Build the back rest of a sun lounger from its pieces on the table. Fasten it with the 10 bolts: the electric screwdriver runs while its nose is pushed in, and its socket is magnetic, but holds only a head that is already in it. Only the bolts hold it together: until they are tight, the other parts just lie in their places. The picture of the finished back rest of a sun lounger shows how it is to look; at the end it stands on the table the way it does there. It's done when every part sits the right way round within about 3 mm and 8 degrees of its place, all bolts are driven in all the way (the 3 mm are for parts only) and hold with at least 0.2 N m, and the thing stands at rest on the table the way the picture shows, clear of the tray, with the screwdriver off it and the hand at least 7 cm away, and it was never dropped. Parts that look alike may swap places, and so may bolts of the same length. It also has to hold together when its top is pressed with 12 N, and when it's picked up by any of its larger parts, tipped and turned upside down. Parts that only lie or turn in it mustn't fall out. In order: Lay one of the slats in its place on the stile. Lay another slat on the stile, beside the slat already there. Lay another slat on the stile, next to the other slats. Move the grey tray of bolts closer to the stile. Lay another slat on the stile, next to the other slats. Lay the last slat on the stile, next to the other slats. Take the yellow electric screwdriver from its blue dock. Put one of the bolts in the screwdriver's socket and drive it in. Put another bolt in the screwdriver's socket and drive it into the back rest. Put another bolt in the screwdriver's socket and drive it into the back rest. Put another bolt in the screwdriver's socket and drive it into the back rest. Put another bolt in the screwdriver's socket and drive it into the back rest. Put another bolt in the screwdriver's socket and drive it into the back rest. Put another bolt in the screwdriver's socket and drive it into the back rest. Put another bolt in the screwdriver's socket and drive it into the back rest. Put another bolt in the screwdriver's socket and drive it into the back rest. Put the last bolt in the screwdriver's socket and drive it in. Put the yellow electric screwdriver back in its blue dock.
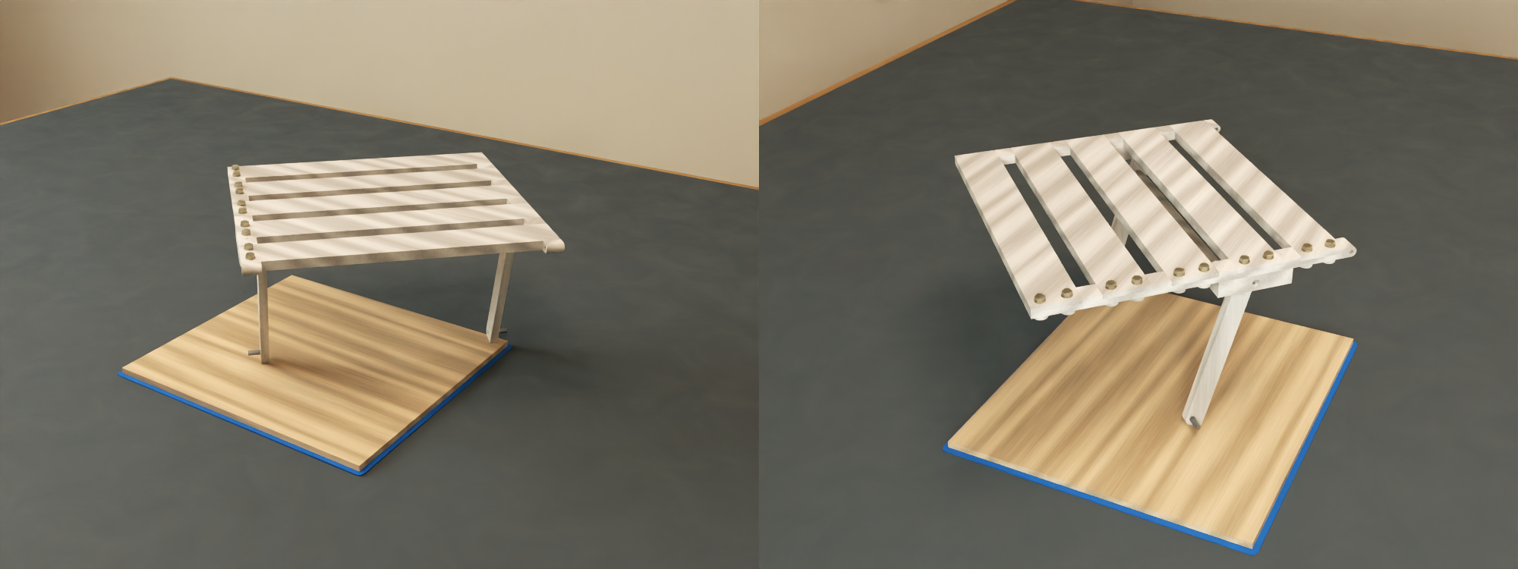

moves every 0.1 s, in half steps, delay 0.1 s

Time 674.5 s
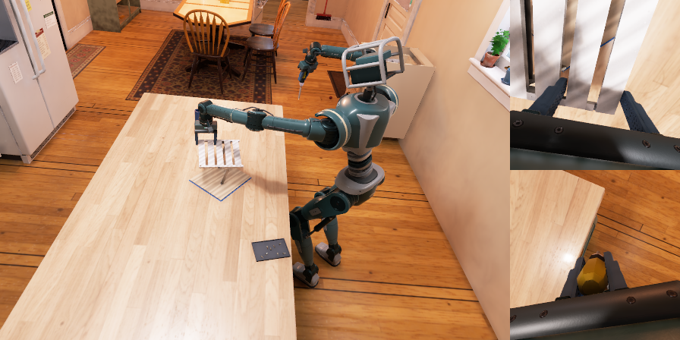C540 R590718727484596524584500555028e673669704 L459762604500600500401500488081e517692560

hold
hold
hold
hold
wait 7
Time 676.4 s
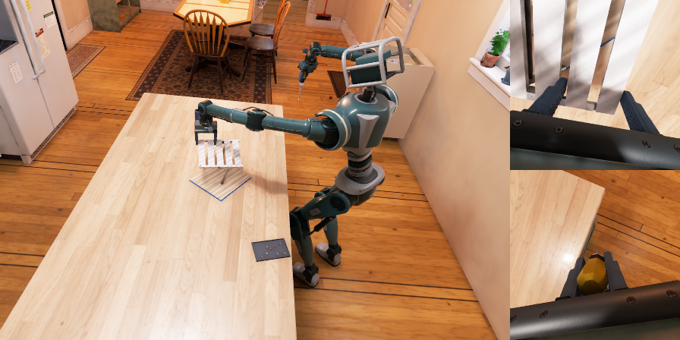C540 R590718727484596524584500555028e673669704 L459762604500600500401500488081e517692560

hold
hold
hold
hold
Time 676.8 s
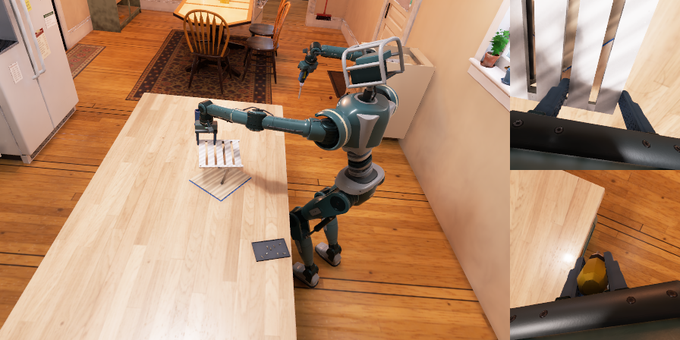C540 R590718727484596524584500555028e673669704 L459762605500600500401500488073e517692560

hold
hold
hold
hold
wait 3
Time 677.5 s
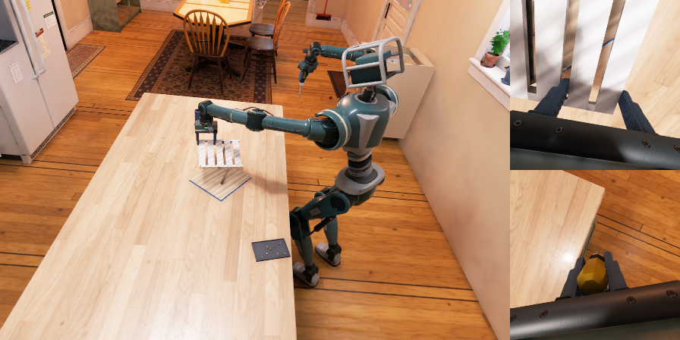C540 R590718727484596524584500555028e673669704 L459762605500600500401500488073e517692559

hold
hold
hold
hold
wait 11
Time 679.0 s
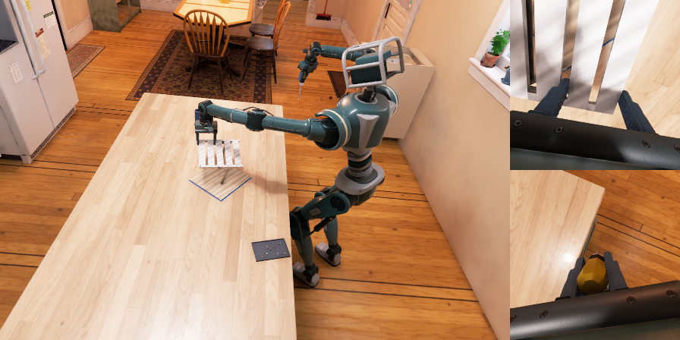C540 R590718727484596524584500555028e673669704 L459762605500600500401500488073e517692559

hold
hold
hold
hold
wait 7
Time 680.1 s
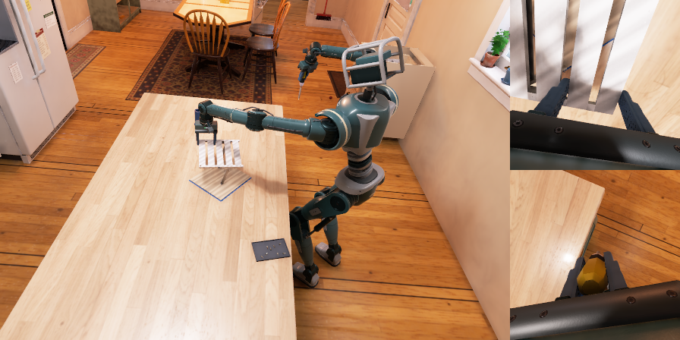C540 R590718727484596524584500555028e673669704 L459762605500600500401500488073e517692559

hold
hold
hold
hold
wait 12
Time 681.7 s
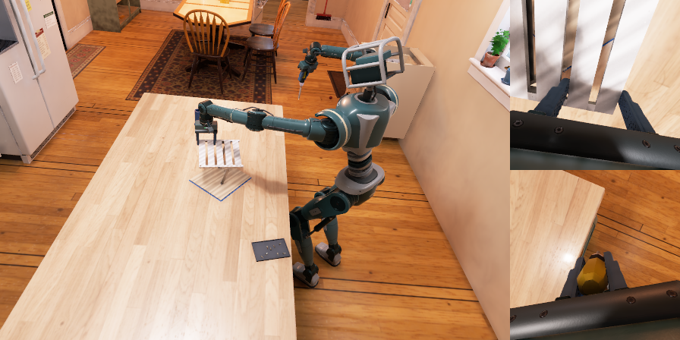C540 R590718727484596524584500555028e673669704 L459762605500600500401500488073e517692559

hold
hold
hold
hold
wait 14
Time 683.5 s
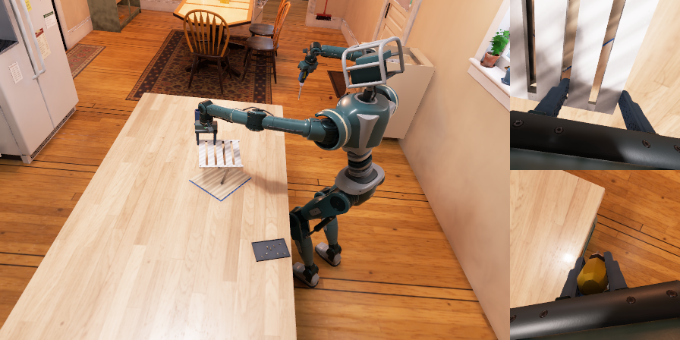C540 R590718727484596524584500555028e673669704 L459762605500600500401500488073e517692559

hold
hold
hold
hold
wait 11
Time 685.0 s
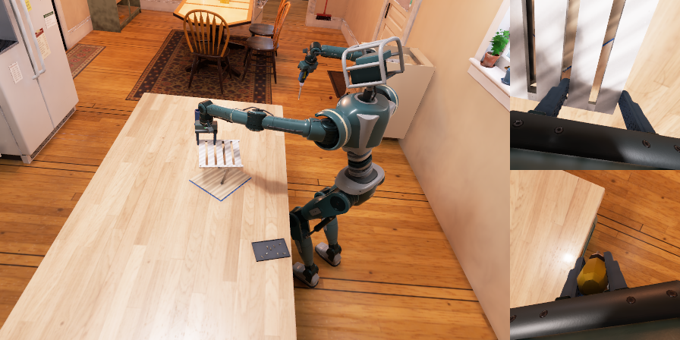C540 R590718727484596524584500555028e673669704 L459762605500600500401500488073e517692559

hold
hold
hold
hold
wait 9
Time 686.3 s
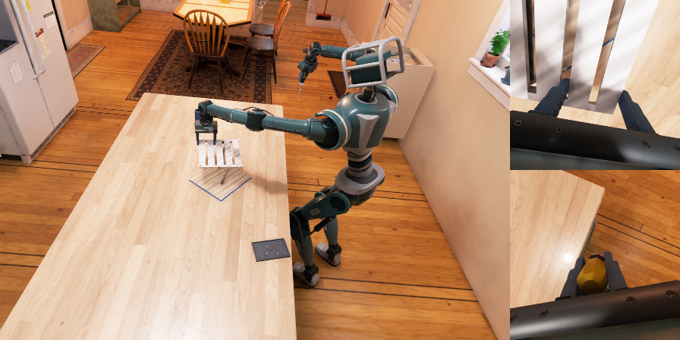C540 R590718727484596524584500555028e673669704 L459762605500600500401500488073e517692559

hold
hold
hold
hold
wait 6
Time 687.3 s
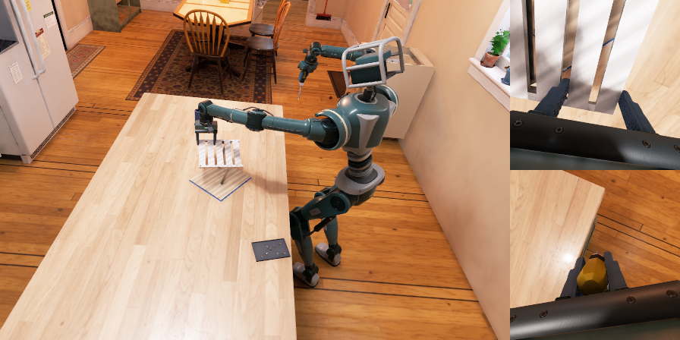C540 R590718727484596524584500555028e673669704 L459762605500600500401500488073e517692559

hold
hold
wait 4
L498500499500500500514
L498500499500500500505
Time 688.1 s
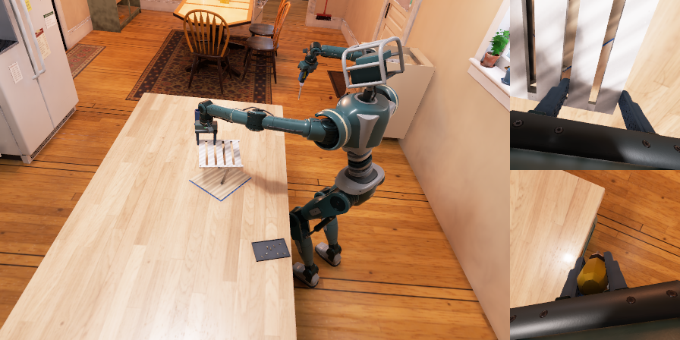C540 R590718727484596524584500555028e673669704 L459762604500600500401500488079e517692560

hold
hold
hold
hold
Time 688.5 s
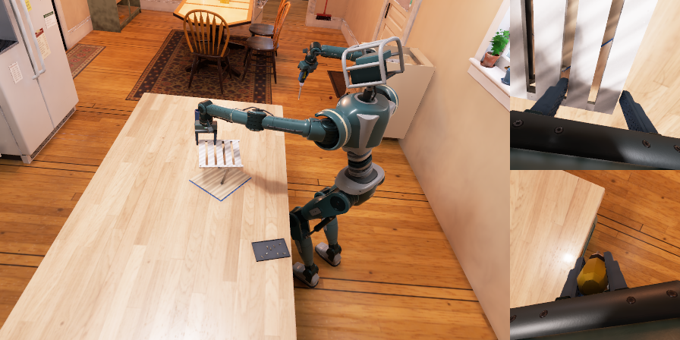C540 R590718727484596524584500555028e673669704 L459762605500600500401500488078e517693560

hold
hold
hold
hold
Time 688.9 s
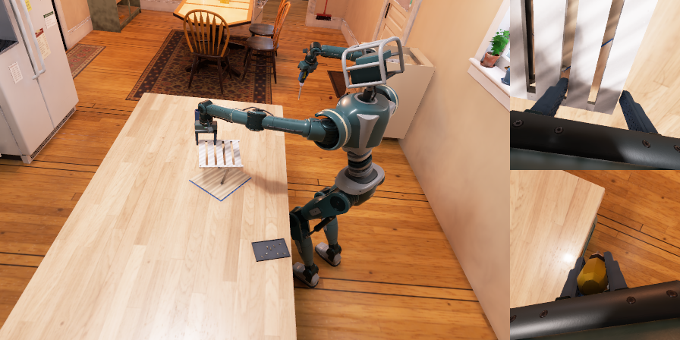C540 R590718727484596524584500555028e673669704 L459762605500600500401500488078e517693560

hold
hold
hold
hold
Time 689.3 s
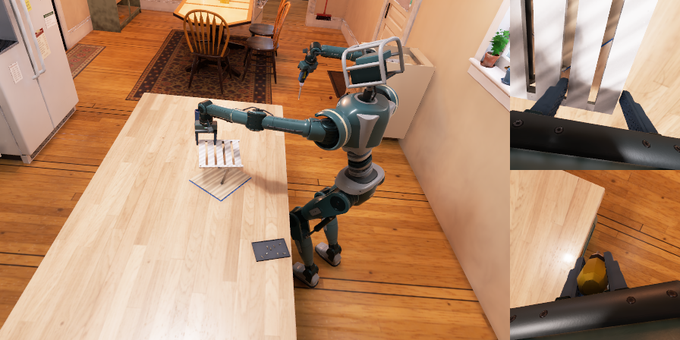C540 R590718727484596524584500555028e673669704 L459762605500600500401500488078e517693560

hold
hold
hold
hold
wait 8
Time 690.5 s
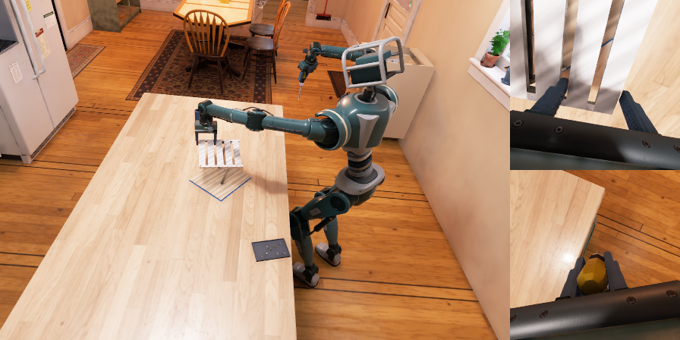C540 R590718727484596524584500555028e673669704 L459762605500600500401500488078e517693560

hold
hold
hold
hold
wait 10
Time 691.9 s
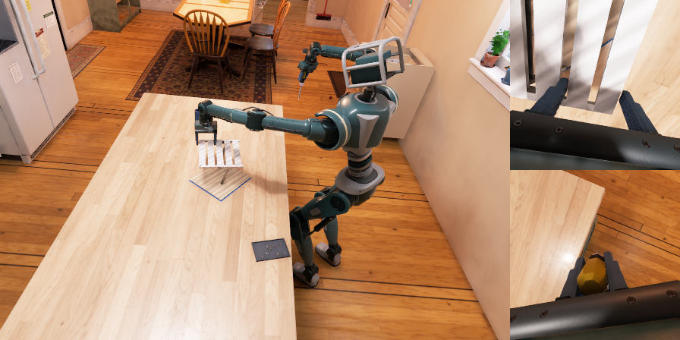C540 R590718727484596524584500555028e673669704 L459762605500600500401500488078e517693560

hold
hold
hold
hold
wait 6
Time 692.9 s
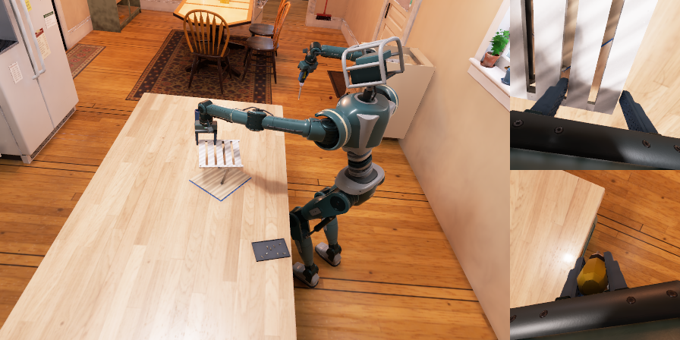C540 R590718727484596524584500555028e673669704 L459762605500600500401500488078e517693560

hold
hold
hold
hold
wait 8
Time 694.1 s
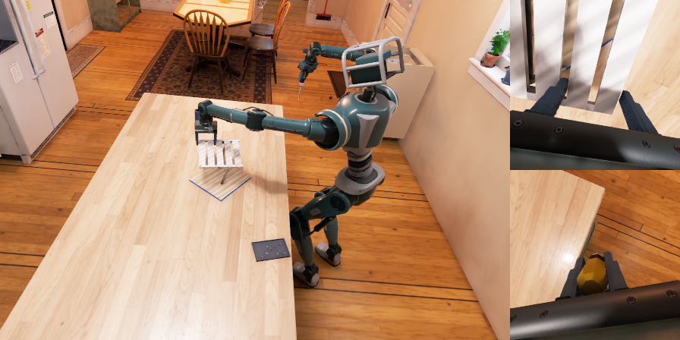C540 R590718727484596524584500555028e673669704 L459762605500600500401500488078e517693560

hold
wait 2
L502498494
L502496484
L502492471
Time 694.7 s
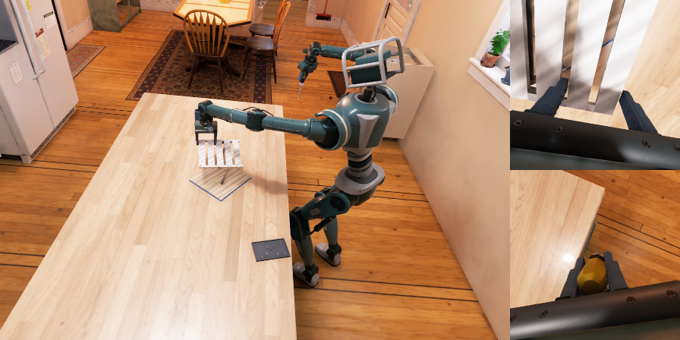C540 R590718727484596524584500555028e673669704 L459762604500600500401500488078e517692559

L506490460
L507486458
L505482463
L503478474500502500500
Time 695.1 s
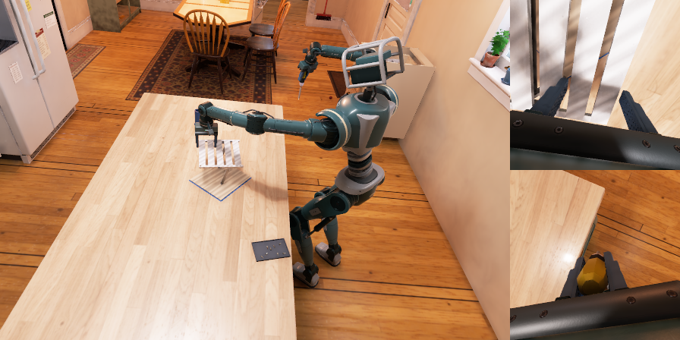C540 R590718727484596524584500555028e673669704 L460759595500600500401500488078e517690550

L502476482500504500500
L507472492501516503500
L517462500502534507500
L529458513503550510460e509474463
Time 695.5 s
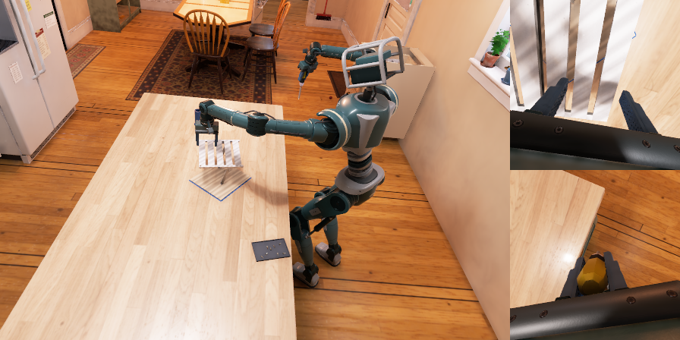C540 R590718727484596524584500555028e673669704 L461753592498600501400498497078e518688544

L542464530504564512460
L553474547502570513460
L561482560501572515460
L566490571500572517460
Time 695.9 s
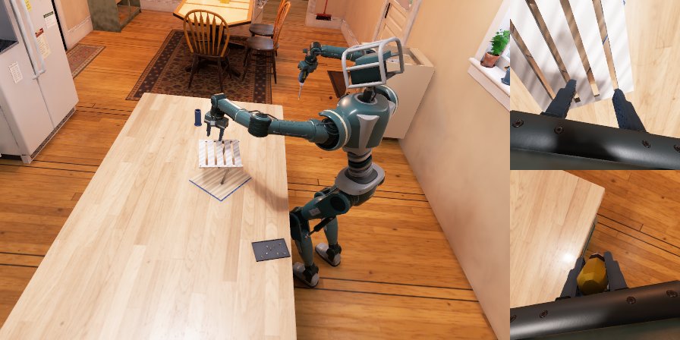C540 R590718727484596524584500555028e673670704 L471746600490599506411488544051e519683536

L568496576498572518465
L570498578496570518500
L568500578495568519500e498484535
L566502577493568521500
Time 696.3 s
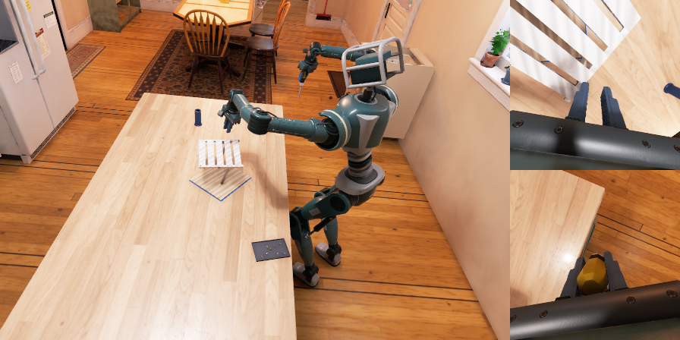C540 R590718727484596524584500555028e673670704 L488745619479597512455479587012e519681541

L566502577491568520500
L563504578490570522500
L560506575489568524500
L556508569487566525500e504484561
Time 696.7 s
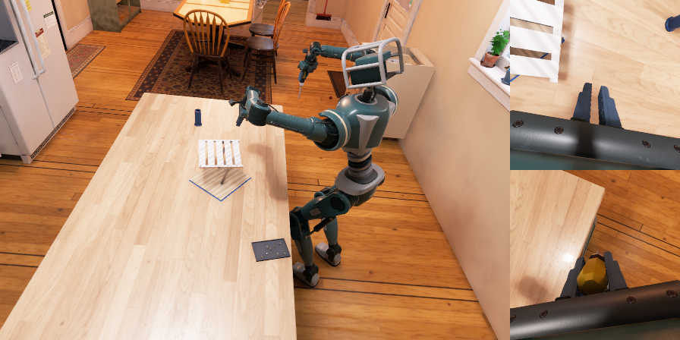C540 R590718727484596524584500555028e673670704 L499746634471594517502483599012e519679550

L549506560487564525500
L535504544488554521500
L522504527490538516500
L512502513495524509500
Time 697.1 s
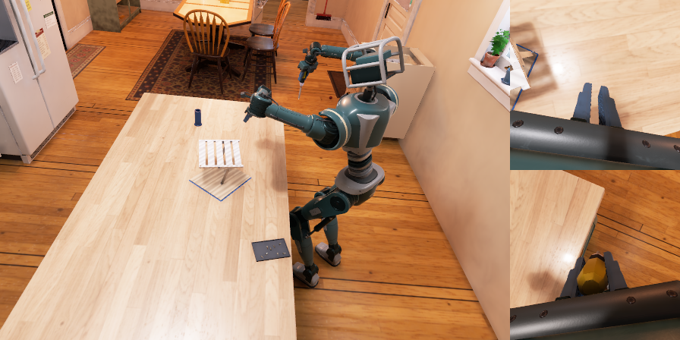C540 R590718727484596524584500555028e673669704 L509747647463590522548498588012e520676563

L505500504499510504500
hold
hold
hold
hold
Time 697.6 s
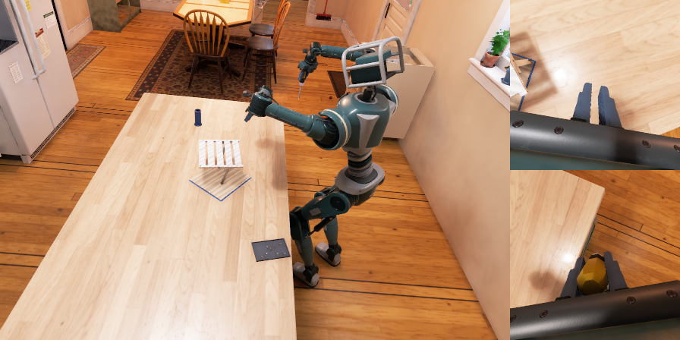C540 R590718727484596524584500555028e673669704 L510747647463590523552500585012e520676564

B500500501
B499501507
B498503518
B496506531
B494508543
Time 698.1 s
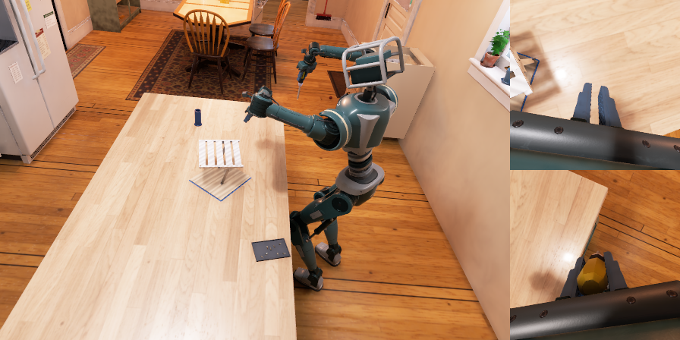C540 R586718725483596523582500557028e670669704 L508747643462590522550500587012e520676560

B493509554
B492510562
B491511568
B490512572
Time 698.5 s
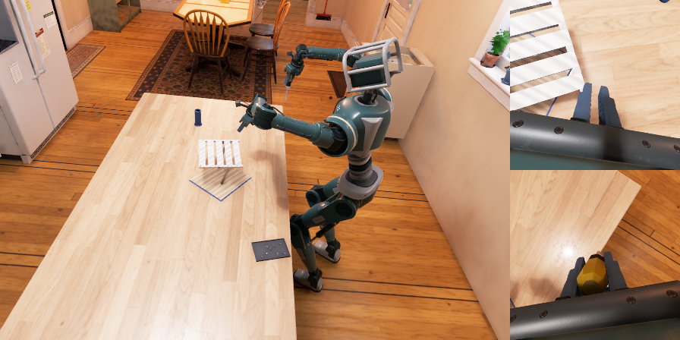C540 R564718709480596521573500569028e649669702 L500747616459590516536500593012e525676536

B490513575
B490512575
B491512572
B491511566
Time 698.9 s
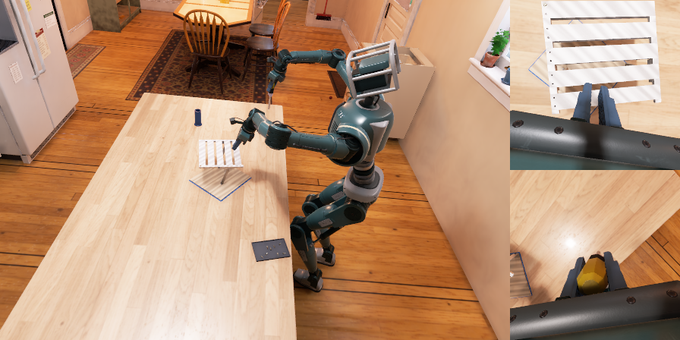C540 R537718681476596516555500583028e622669693 L495747576457590506514500599012e538676503

B492510559
B493508551
B495507540
B497505529
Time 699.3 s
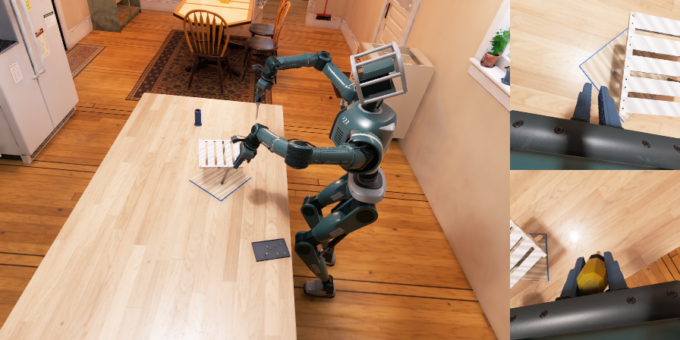C540 R519718651473596511538500593028e599669679 L499747540456590498494500600012e557676476

B498503516
B500501507
B501502511
B502504522
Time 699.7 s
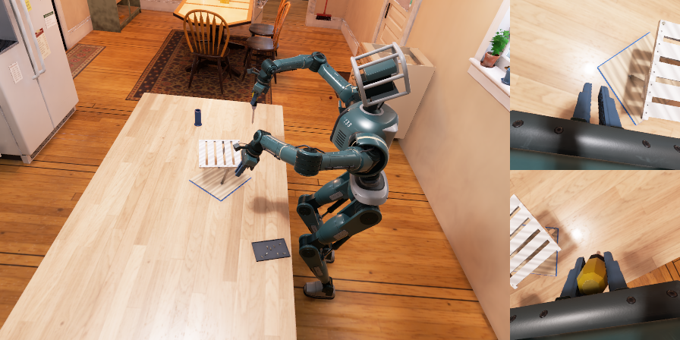C540 R516718644473596509533500594028e594669676 L501747532457590495489500599012e560676471

B502507536
B503510548
B504512557
B504513565
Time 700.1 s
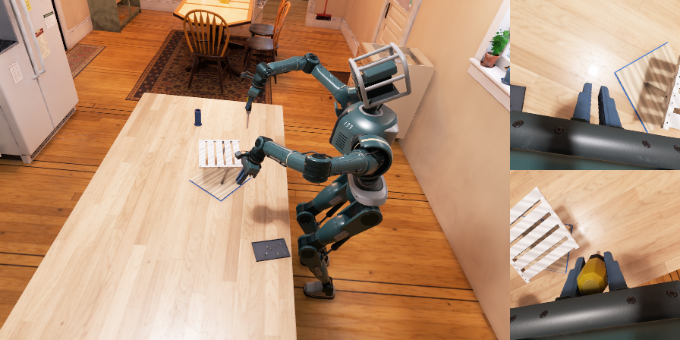C540 R505718625472596506521500598028e577669664 L504747511457590490477500597012e572676456

B504514570
B504515574
B504515574
B505515575
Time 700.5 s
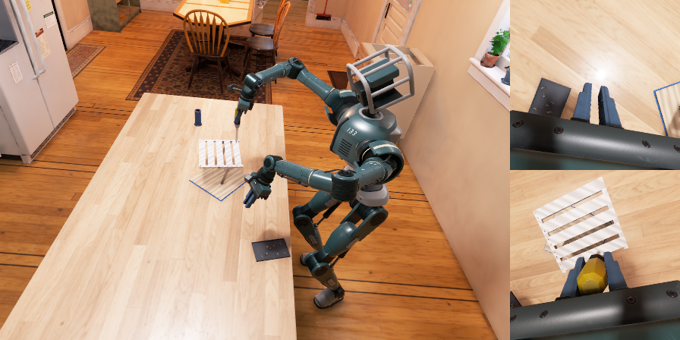C540 R494718592471596501503500600028e560669647 L514747481460590483459500591012e588676441

B505514570
B504513565
B503512557
B503510548
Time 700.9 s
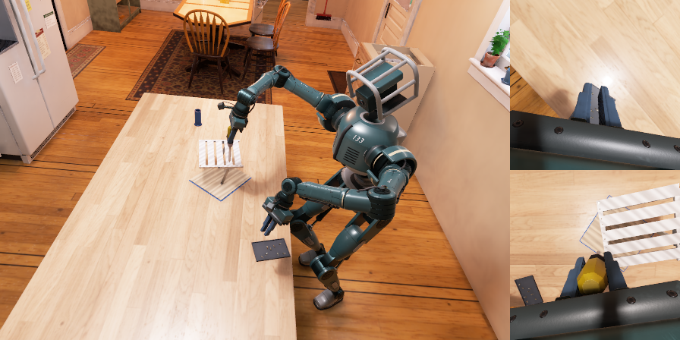C540 R489718548472596494479500598028e538669614 L535747445465590474439500579012e619676423

B502507537
B502505525
B501502512
hold
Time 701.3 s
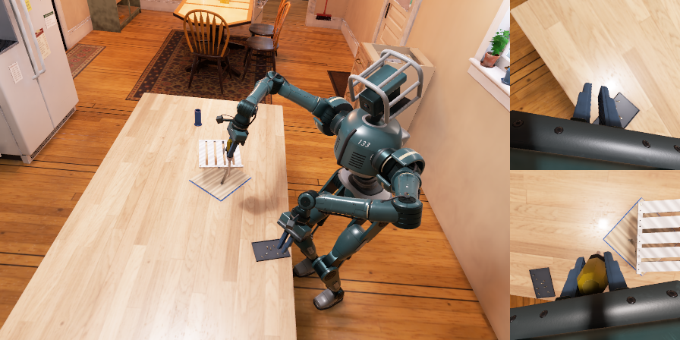C540 R490718529473596491469500595028e533669603 L546747431468590470431500573012e629676419

hold
hold
hold
hold
